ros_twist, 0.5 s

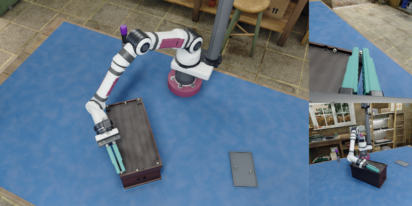R 577 -31 168, 61 72 -33, 77 -64 2, 6. Camera 835 221 1068, -51 -24 -82, -42 91 0

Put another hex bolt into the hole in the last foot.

twist: {linear: {x: 0.000, y: 0.000, z: -0.005}, angular: {x: 0.00, y: 0.00, z: 0.00}}
gripper: {position: 0.021}
